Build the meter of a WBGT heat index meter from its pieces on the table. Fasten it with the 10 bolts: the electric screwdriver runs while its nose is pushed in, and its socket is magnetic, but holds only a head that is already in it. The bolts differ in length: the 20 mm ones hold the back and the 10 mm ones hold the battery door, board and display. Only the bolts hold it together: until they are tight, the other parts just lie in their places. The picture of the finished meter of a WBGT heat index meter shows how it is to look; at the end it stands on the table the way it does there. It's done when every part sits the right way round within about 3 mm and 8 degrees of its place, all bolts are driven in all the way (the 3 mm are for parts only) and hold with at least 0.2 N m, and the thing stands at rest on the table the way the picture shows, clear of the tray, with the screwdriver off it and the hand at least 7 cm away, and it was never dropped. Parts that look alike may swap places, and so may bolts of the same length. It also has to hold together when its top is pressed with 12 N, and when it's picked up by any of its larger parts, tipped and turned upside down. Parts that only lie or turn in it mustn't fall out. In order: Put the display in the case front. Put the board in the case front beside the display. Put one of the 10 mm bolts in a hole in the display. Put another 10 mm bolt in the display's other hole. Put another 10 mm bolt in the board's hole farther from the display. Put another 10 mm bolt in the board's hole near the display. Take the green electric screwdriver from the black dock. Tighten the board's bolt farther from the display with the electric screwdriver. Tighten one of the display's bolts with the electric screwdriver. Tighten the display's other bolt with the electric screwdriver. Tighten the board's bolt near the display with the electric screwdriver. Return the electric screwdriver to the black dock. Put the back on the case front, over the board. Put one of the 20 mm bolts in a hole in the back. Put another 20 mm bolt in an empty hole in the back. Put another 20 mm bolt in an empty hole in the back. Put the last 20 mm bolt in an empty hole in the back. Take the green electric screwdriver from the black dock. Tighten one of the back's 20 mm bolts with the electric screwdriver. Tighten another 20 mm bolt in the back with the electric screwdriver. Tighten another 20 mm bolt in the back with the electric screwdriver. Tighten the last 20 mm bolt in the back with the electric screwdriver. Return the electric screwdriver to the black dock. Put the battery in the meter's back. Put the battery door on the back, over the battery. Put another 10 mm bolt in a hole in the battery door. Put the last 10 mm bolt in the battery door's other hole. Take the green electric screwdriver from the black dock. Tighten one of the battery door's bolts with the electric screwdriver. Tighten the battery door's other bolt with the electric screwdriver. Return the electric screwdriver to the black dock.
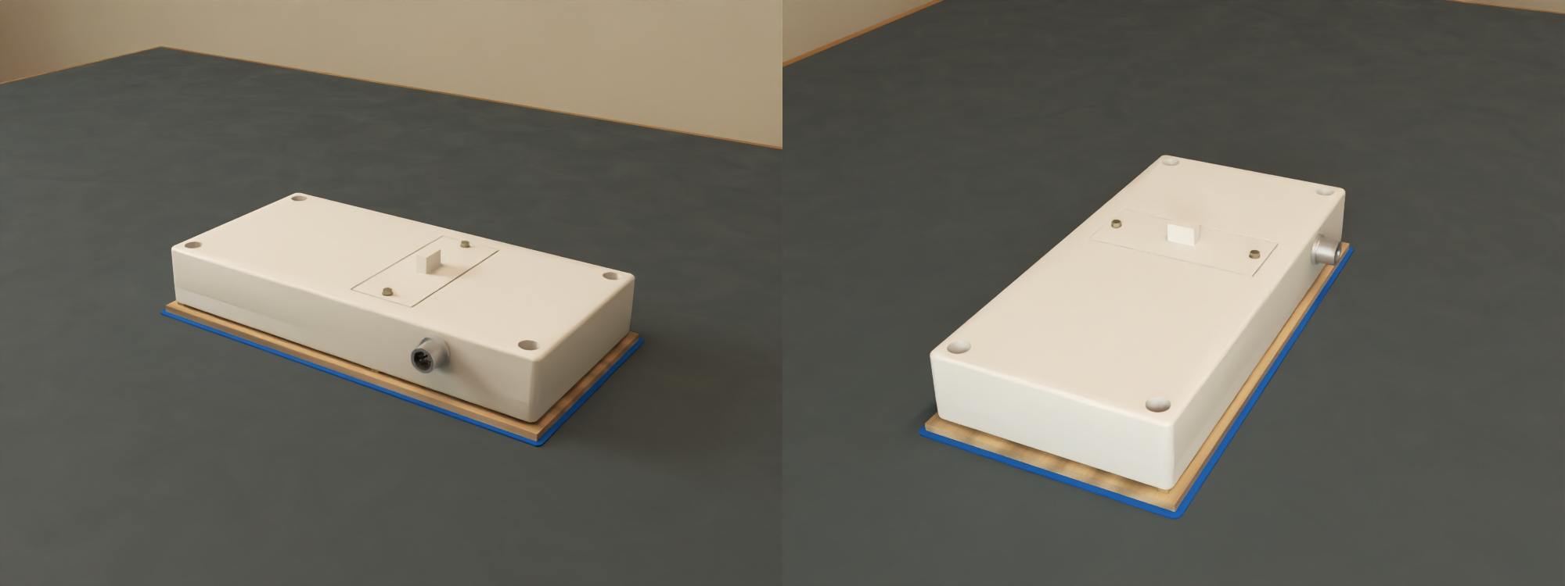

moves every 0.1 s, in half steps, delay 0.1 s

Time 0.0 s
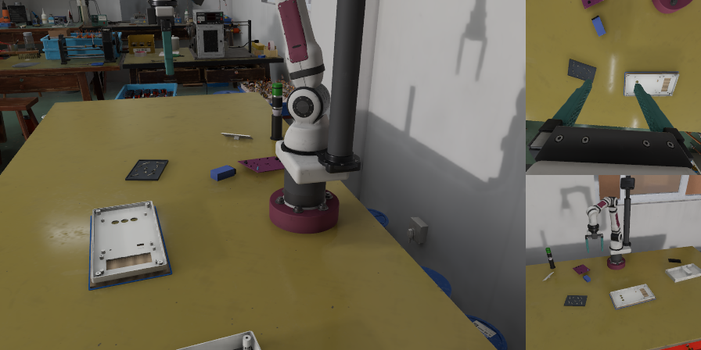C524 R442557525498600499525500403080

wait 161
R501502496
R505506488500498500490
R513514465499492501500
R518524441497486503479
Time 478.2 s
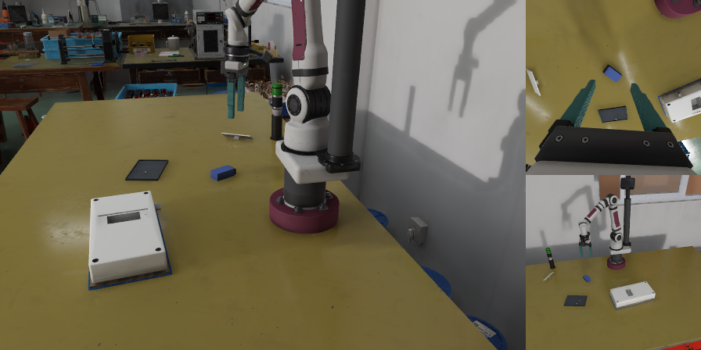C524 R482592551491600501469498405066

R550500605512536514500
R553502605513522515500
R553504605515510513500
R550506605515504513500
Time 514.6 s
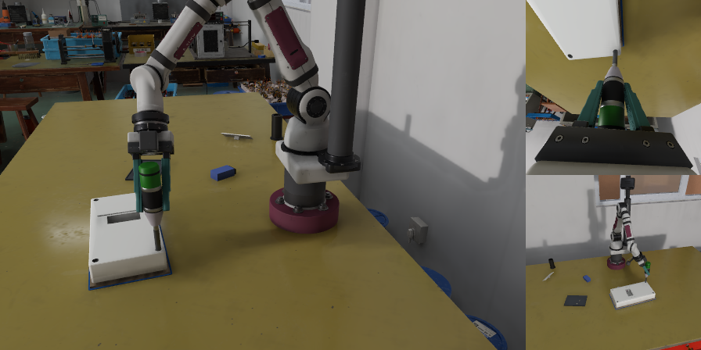C524 R445605429506585447599501513036

hold
hold
hold
hold
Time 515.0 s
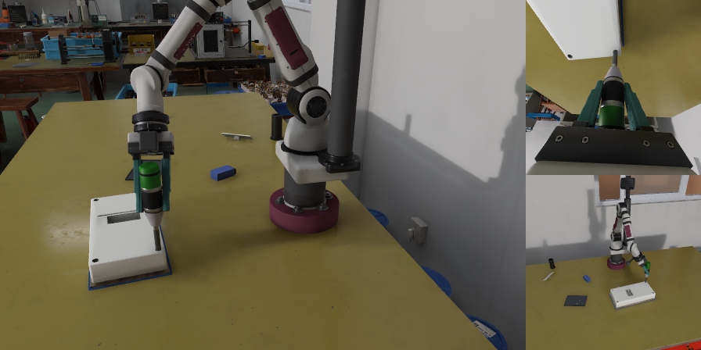C524 R445605430506585447599501513036

R500504500
hold
hold
hold
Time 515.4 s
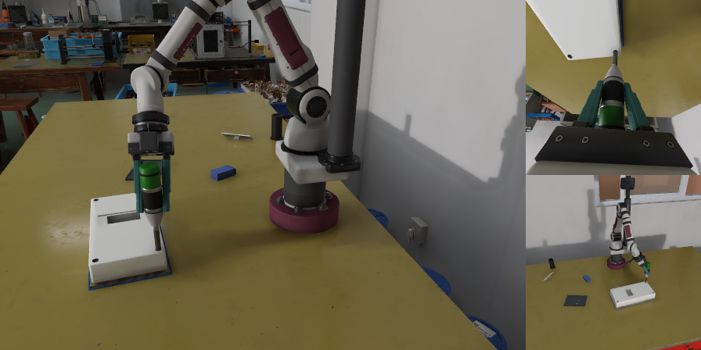C524 R445605430506585447599501513036

hold
hold
R500504500
hold
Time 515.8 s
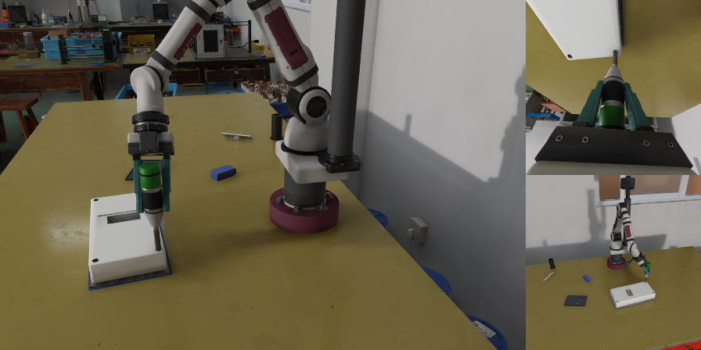C524 R445605430506585447599501513036

hold
hold
R500504500
hold
hold
R500504500
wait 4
R500506500
hold
hold
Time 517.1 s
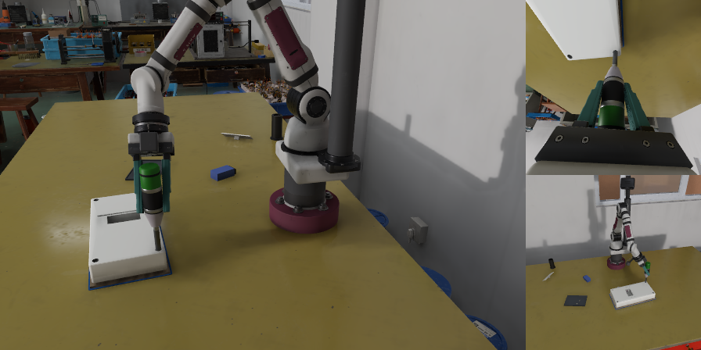C524 R445606430506585447599501513036

R501504499
hold
hold
hold
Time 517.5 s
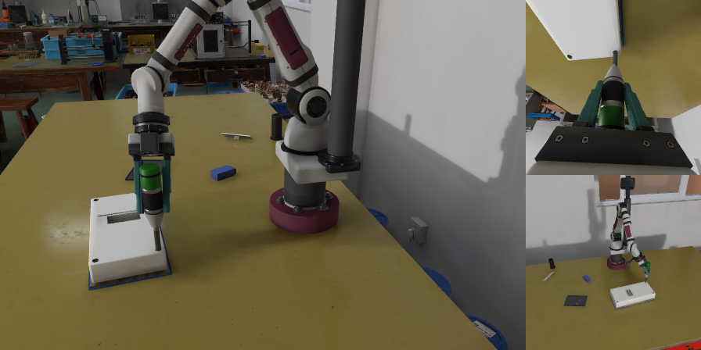C524 R445606429506585447599501513036

hold
R501506499
hold
hold
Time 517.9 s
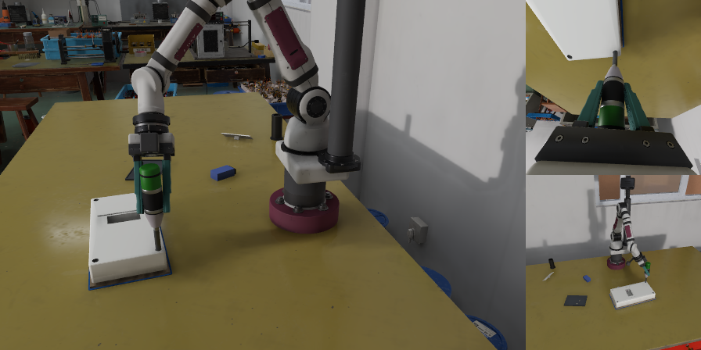C524 R445606429506585447599501513036

hold
hold
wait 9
R500504500
R500502500
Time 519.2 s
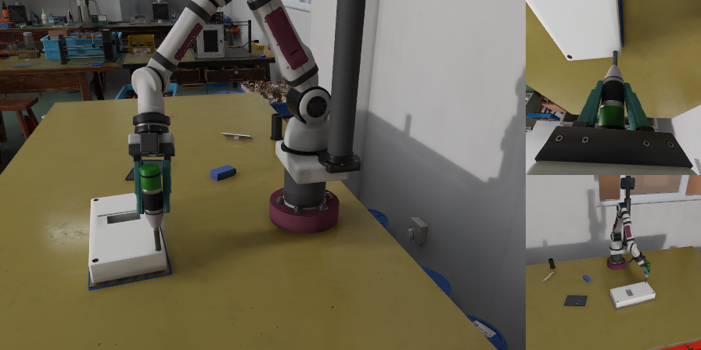C524 R446606429506585447599501513036

R500498500
R501492499
R501488499
R500482500
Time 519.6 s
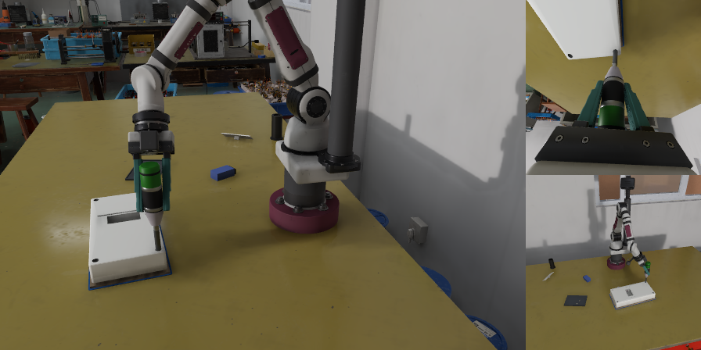C524 R446605429506585447599501513036

R500470500
R499458499
R499452499
R494462497
